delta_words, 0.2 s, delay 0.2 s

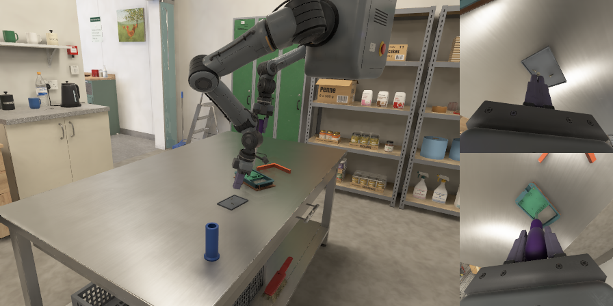R 149 305 1384, -12 98 -13, 99 12 -1, 34. L 42 490 1139, -26 96 4, 13 8 -99, 2. Base. Camera 561, 1 29 96, 100 -3 0

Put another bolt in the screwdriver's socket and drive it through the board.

R right 14 down 2 near 38 tipnear 3 ccw 15 tipleft 7 close 10 L right 8 up 1 near 7 tipaway 7 ccw 11 tipright 10 close 2
